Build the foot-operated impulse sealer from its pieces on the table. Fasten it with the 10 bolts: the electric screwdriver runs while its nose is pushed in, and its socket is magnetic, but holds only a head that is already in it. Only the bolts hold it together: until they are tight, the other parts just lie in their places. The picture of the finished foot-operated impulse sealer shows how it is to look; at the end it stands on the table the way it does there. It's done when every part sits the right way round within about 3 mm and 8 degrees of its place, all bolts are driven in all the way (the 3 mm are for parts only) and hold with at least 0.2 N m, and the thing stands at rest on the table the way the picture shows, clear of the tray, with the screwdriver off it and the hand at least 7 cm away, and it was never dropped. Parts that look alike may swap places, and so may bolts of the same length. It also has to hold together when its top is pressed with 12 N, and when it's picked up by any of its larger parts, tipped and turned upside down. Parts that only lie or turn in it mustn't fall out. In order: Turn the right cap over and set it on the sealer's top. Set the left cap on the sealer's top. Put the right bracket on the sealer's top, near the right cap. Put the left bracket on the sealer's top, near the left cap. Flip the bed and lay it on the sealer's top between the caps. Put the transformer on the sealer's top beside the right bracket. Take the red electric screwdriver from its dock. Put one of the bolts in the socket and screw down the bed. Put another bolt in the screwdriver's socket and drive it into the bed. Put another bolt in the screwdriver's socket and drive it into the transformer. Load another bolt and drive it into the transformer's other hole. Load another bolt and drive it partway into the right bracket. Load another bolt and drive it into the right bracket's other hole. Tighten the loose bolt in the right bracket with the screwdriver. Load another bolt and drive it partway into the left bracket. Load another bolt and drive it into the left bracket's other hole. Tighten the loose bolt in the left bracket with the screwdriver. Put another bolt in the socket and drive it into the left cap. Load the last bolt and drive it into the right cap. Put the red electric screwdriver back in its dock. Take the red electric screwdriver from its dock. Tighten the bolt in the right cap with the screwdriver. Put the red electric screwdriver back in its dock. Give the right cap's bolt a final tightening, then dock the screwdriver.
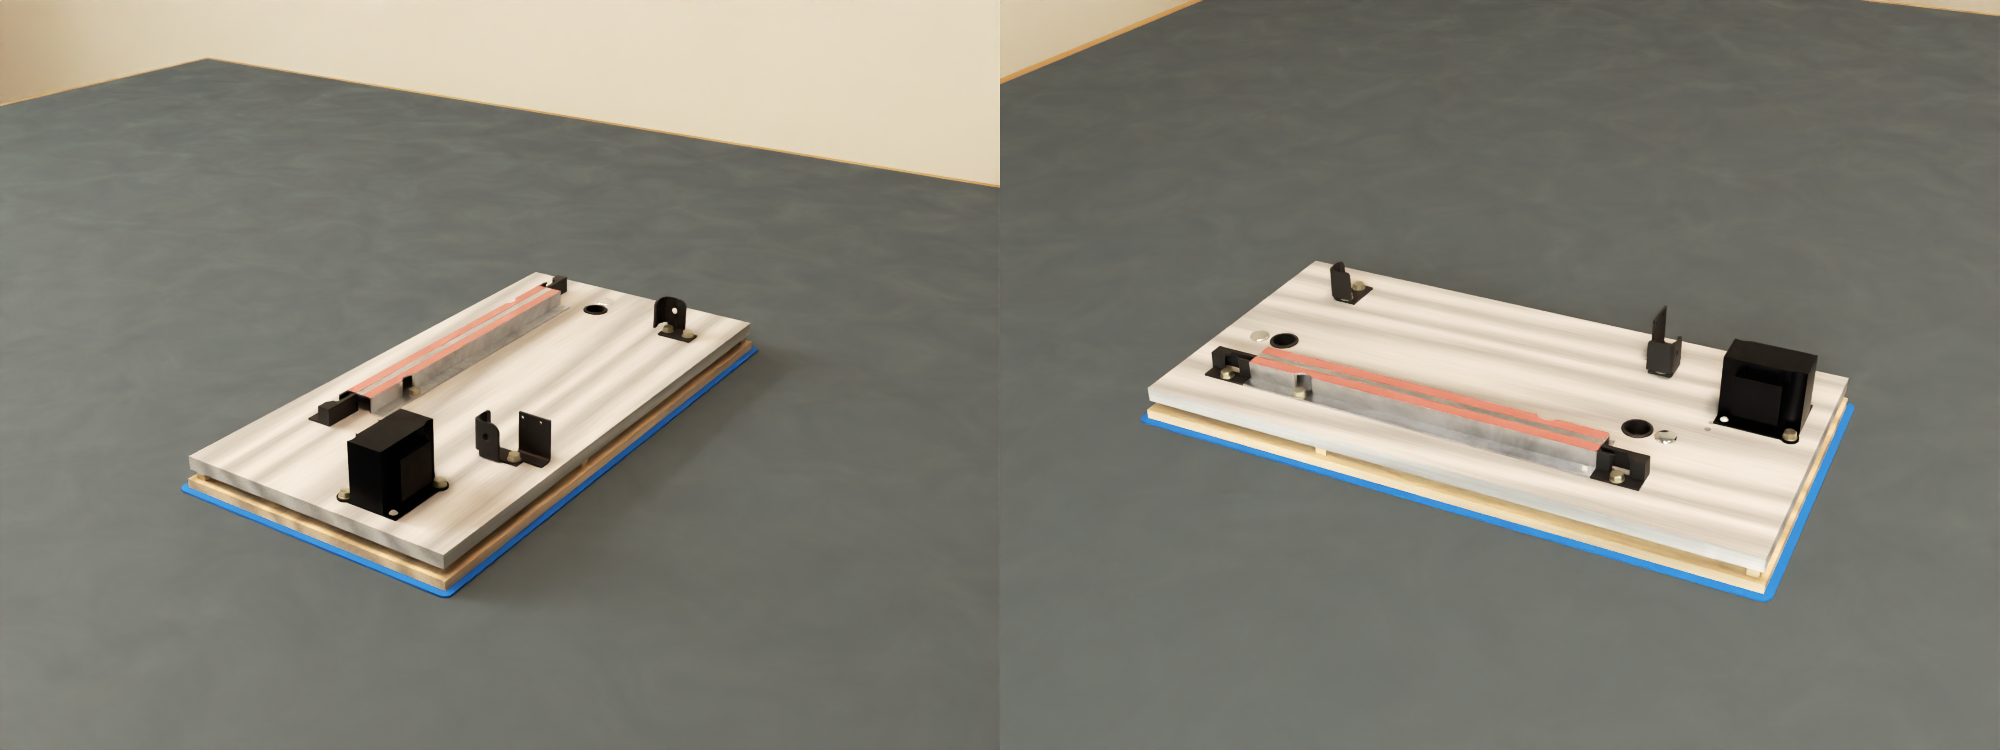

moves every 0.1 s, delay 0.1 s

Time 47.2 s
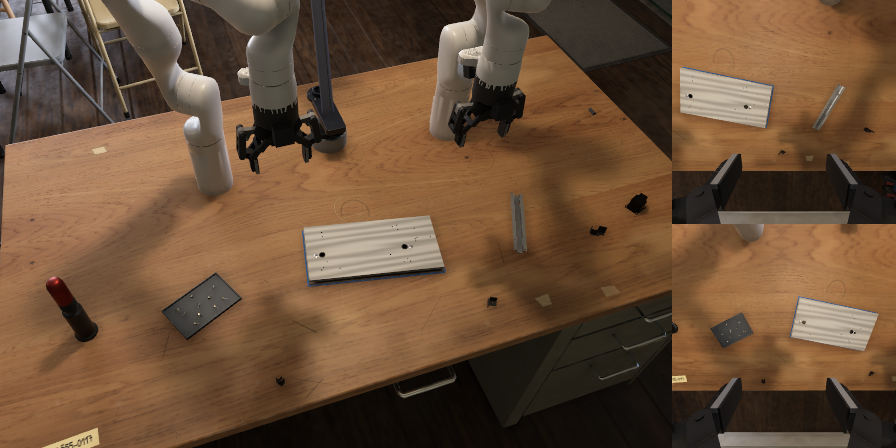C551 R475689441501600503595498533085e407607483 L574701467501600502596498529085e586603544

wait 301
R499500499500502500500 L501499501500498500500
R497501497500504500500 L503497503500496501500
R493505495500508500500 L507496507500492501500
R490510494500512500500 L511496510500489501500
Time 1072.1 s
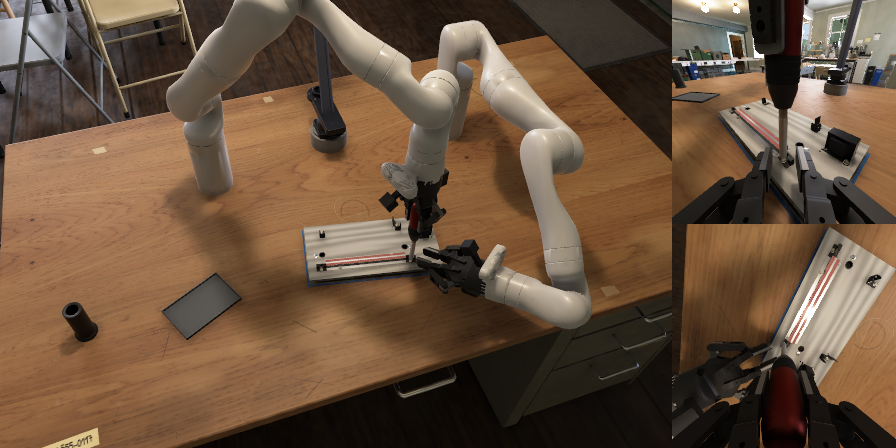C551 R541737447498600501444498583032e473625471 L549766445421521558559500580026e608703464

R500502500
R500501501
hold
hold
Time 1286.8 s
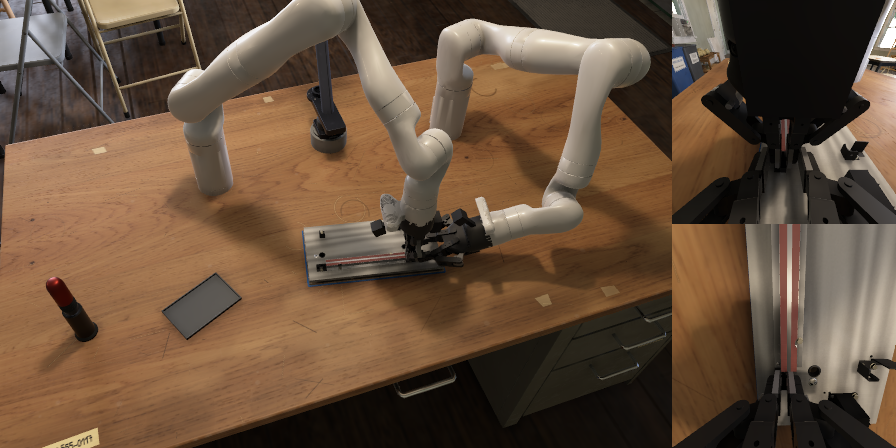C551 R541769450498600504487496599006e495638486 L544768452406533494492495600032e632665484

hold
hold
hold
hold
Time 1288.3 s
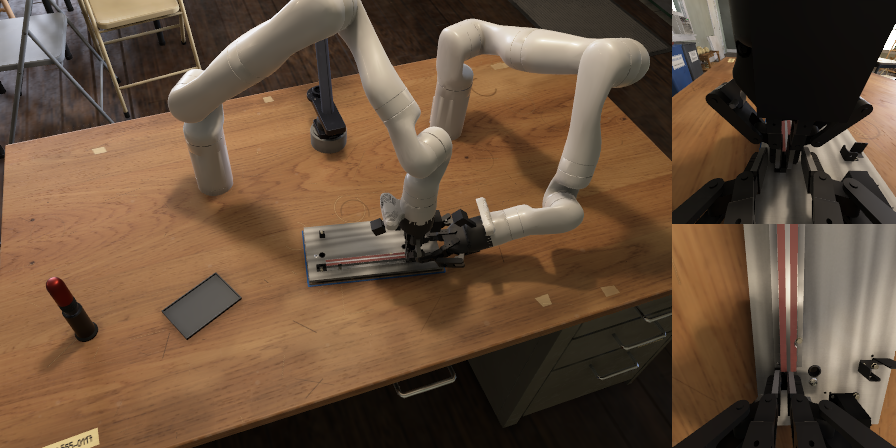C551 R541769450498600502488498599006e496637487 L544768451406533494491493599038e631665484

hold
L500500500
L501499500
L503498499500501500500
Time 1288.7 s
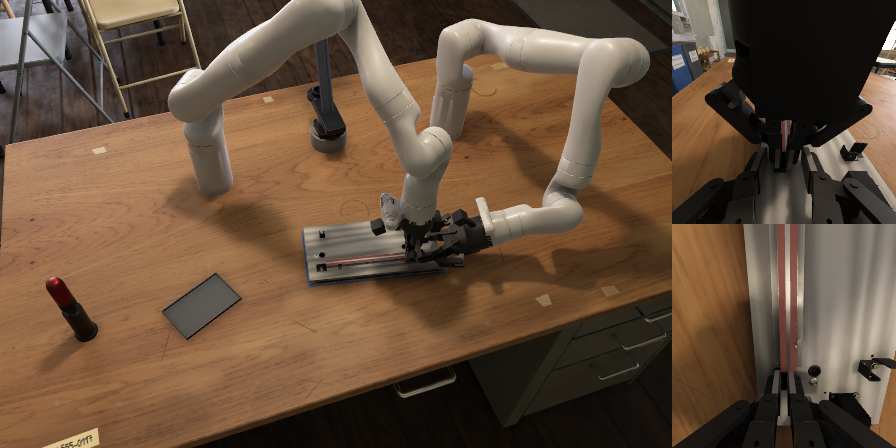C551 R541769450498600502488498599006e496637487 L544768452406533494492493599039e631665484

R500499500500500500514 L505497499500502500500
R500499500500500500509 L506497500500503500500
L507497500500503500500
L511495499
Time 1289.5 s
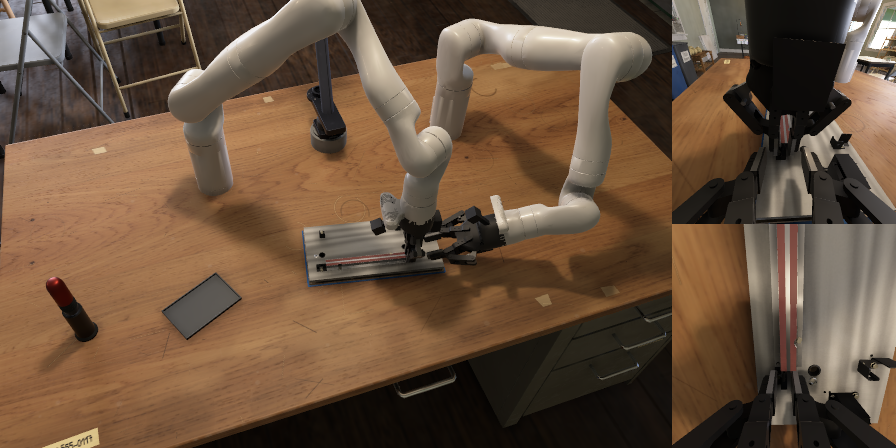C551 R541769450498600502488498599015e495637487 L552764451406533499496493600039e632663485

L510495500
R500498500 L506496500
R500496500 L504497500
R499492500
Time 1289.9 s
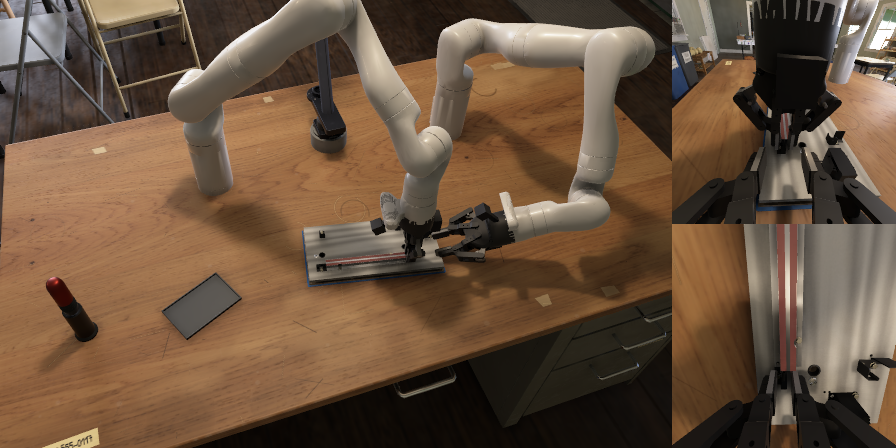C551 R541769450498600502488498599015e495637487 L556762452406533499496493600039e634661487

R499489500
R500489500
R501491501
R501493501
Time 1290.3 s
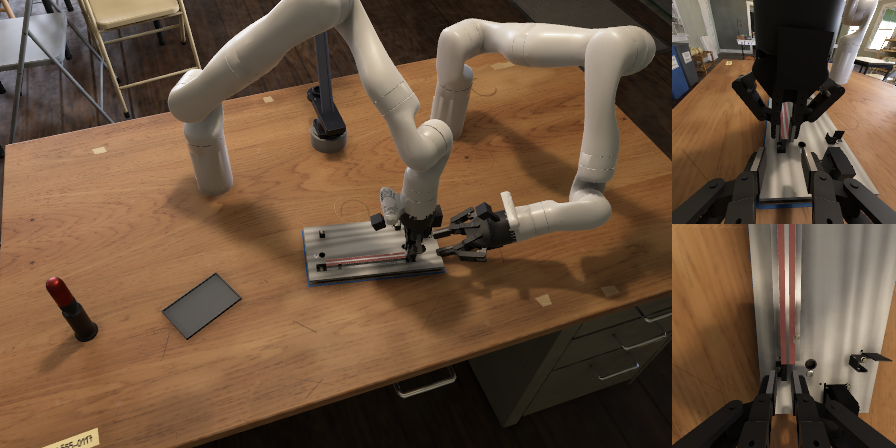C551 R541765450498600502488498599015e494635488 L556762452406533499496493600039e634661487

R501495500
hold
hold
hold
hold
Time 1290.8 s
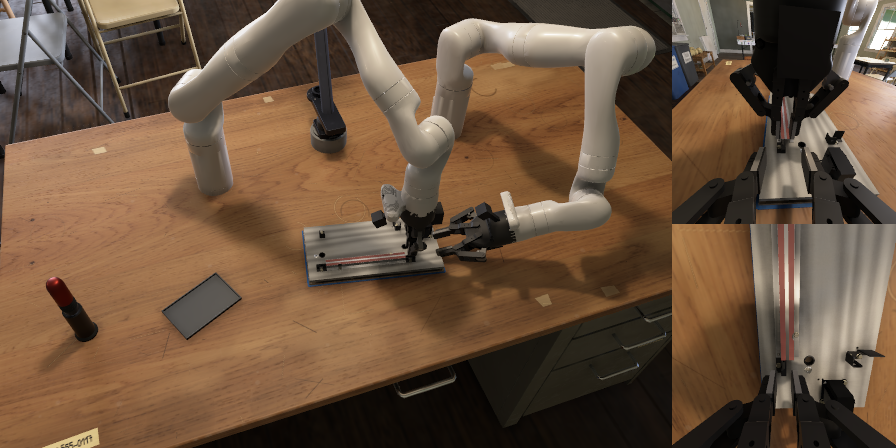C551 R542763450498600502488498599015e493634489 L556762452406533499496493600039e634661487

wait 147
R500499500
R500496500
R499490500
R498482499
R495475499
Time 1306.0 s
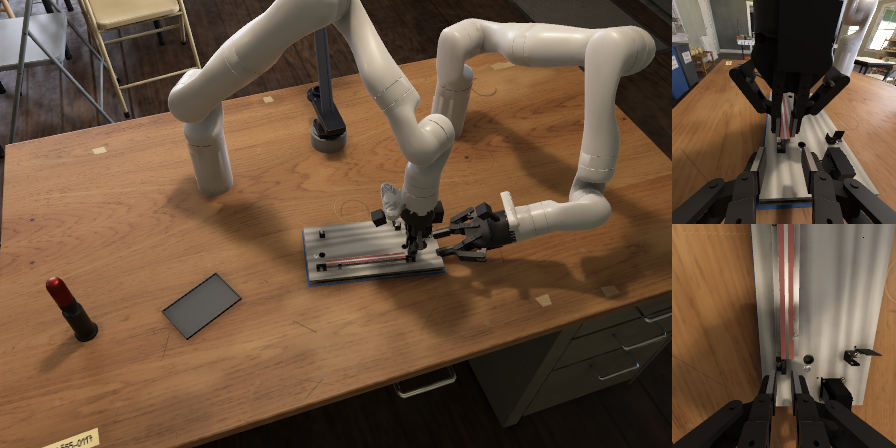C551 R541761450498600502488498599015e492633489 L556762452406533499496493600039e634661487

R489469497500499500500
R482465495500498500500
R474465492500498501500
R467468491500497501500 L500501500500501500483
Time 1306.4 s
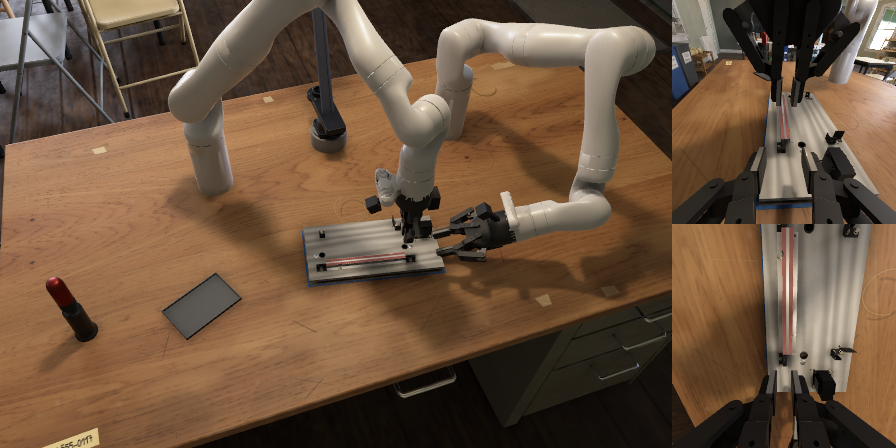C551 R537748449498600502486498599015e485626491 L556762452406533499496493600039e634661487

R460472490500497500500 L499502500500502500500
R456475489500497500500 L498504500499504499469
R455476489500497501500 L498506499498508498500
R455478488500498501519 L497508499497511497495
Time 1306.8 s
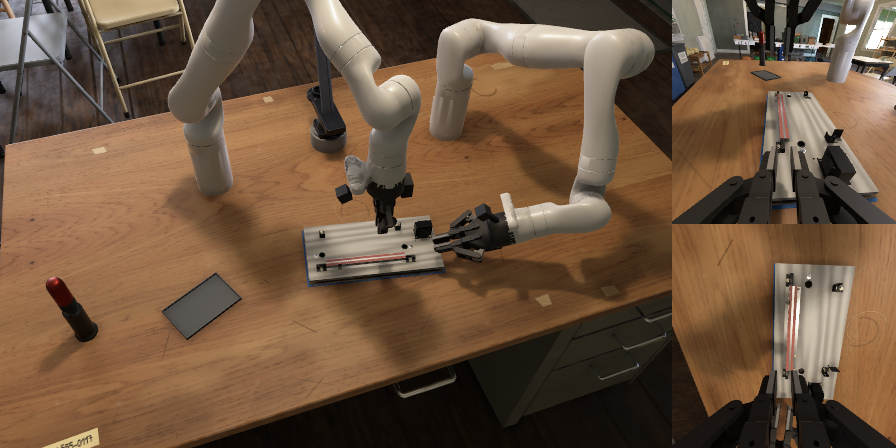C551 R520736445498600501482499598015e471616492 L556762452406533501499494600005e633662486

R454481487500498500500 L496510499497514497500
R453483487500497500540 L496510498496514497500
R452485488501497501540 L497508498497511498500
R452486488501497501528 L497506499498508498500
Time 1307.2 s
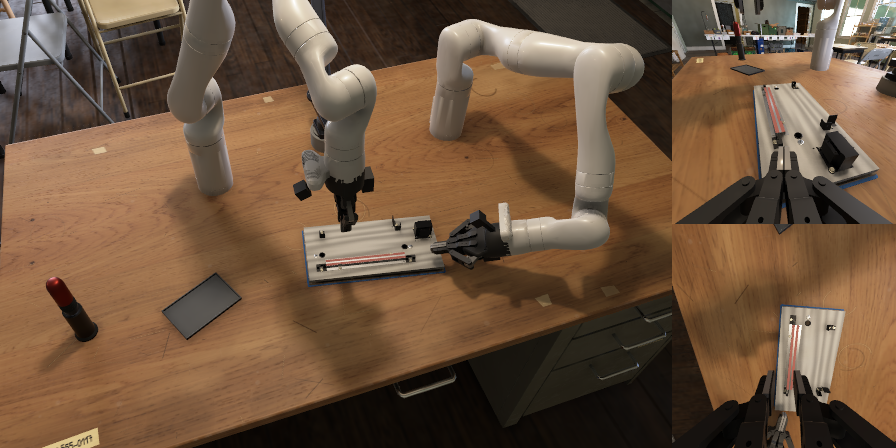C551 R500727440498600501478499598032e457609494 L555766451409537517517498598000e628667480

R452488487500497501500 L497504500499505499500
R454489486500497500500 L495503501
R454490486500497500500 L495504501
R453488486500498501500 L492503502
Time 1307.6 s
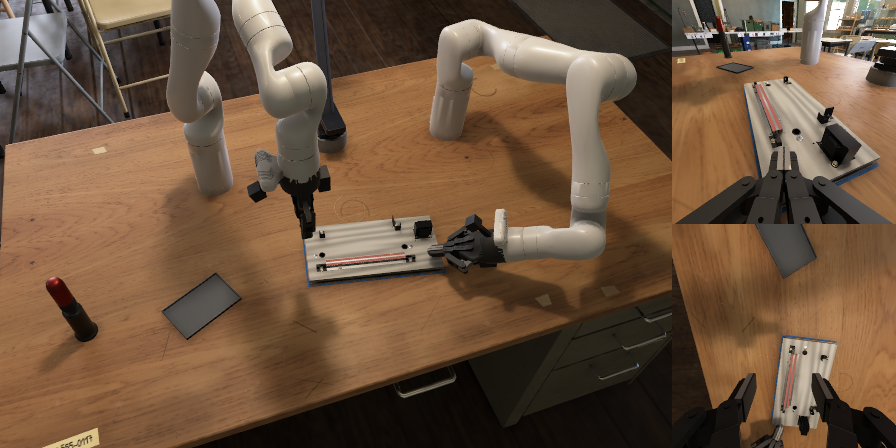C551 R480722435498600501473498596060e445606495 L554769451411539523525500597000e625669478

R453489487500498501500 L492503502
R452491488500497500500 L492503502
R451493488500497500500 L494502501
R452494488500497501500 L497502501
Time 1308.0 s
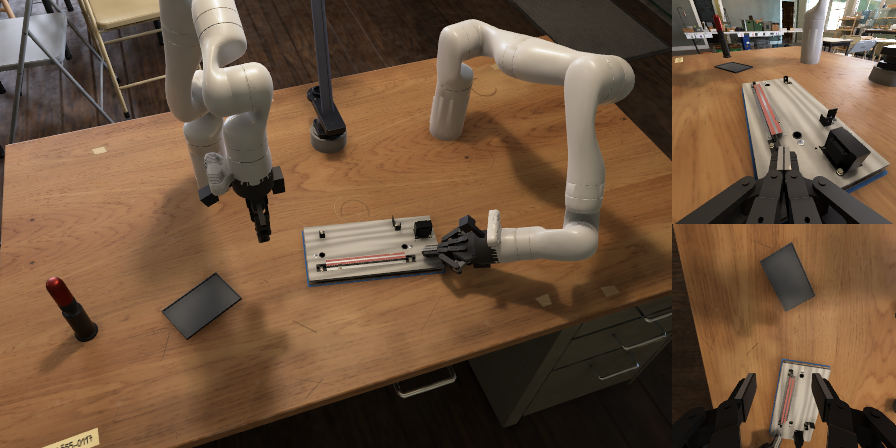C551 R459717430498600501469498595060e437604496 L551770452411539523525500597000e624670477

R451493488500498501500 L499501500
R451492488500498500500
R450492487500497500500 L500499500
R451493487500497500500
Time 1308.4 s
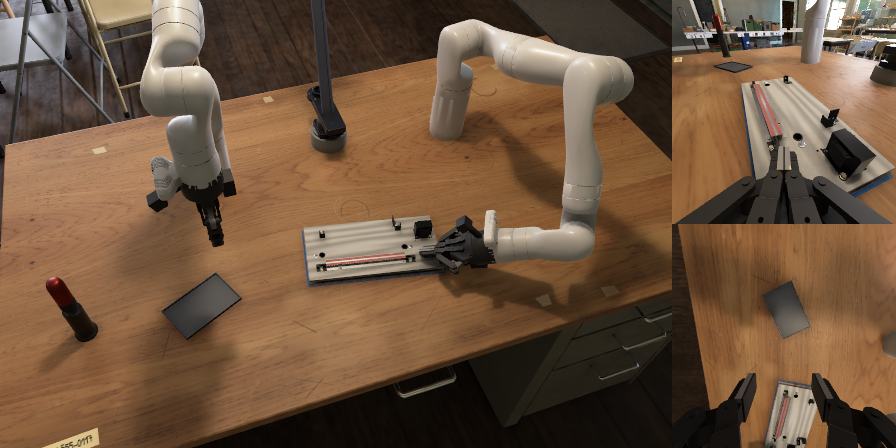C551 R438714425497600501466498594060e432603496 L550771452411539523525500597000e623670477

R450495486500498501500
R450495486500497501500
R450497486500497501500
R450497487500498500500
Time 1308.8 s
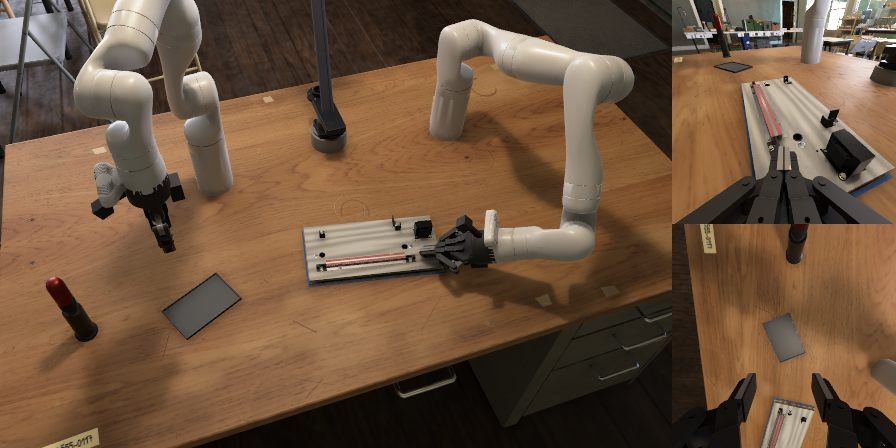C551 R417712419497600501461498592060e429604491 L550770452411539523525500597000e623670477

R451499487500498500500
R451499486499497500500
R452502486500497500500
R451504487500497500500
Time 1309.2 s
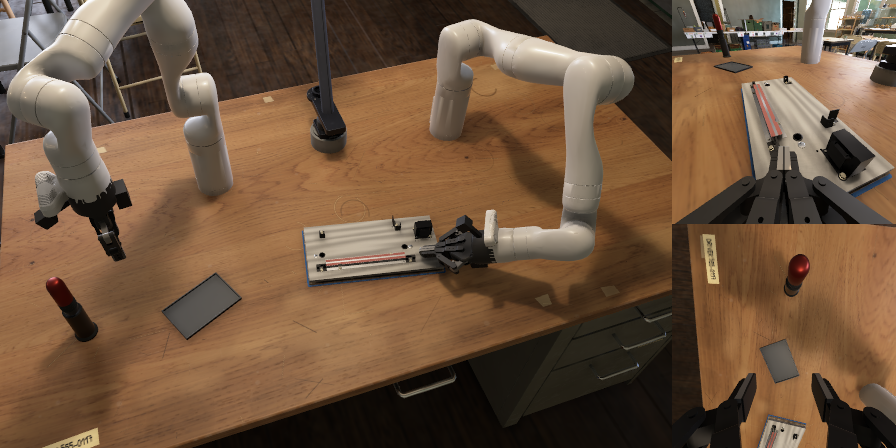C551 R395711414497600501458498591060e426606482 L550770452411539523525500597000e623670477

R452507488
R455509488499498501500
R462513490499498501500
R470514492499498500500
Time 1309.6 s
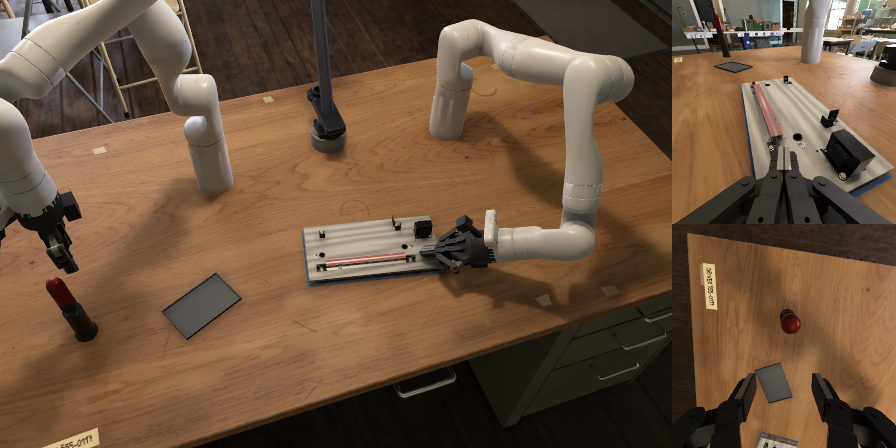C551 R375714409497600501454498589060e419611470 L550770452411539523525500597000e623670477

R480514495500498500500
R488512496
R493509498
R495506500
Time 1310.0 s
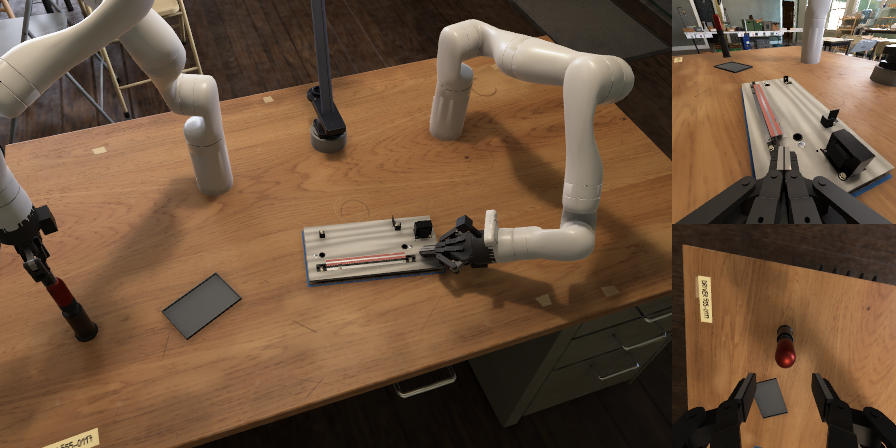C551 R365719407497600501452498588060e414615463 L550770452411539523525500597000e623670477

hold
hold
hold
hold
hold
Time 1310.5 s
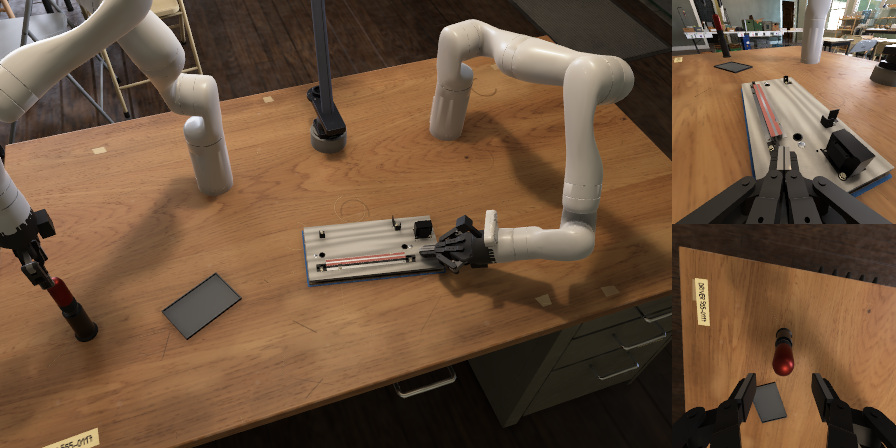C551 R364721407497600500452498588060e413615462 L550770452411539523525500597000e623670477

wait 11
R500502500
R500504500
R501510500
R500515500
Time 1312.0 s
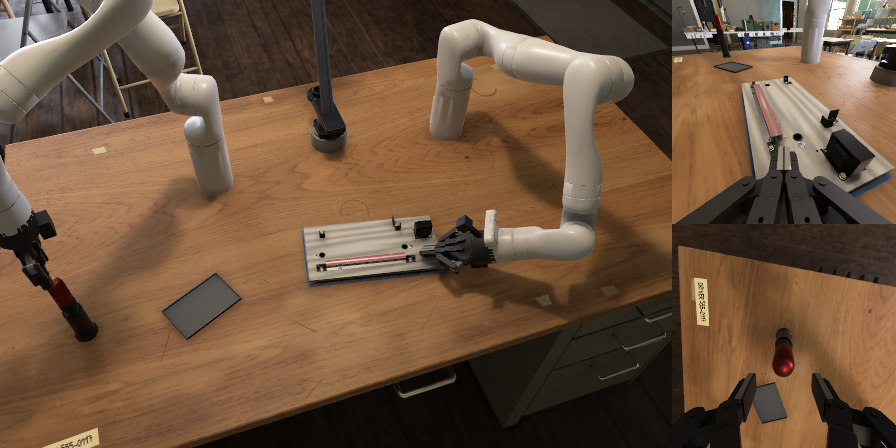C551 R364722407497600500452498588060e413615462 L550770452411539523525500597000e623670477

R500521500
R499525500
R499528500
R499528501
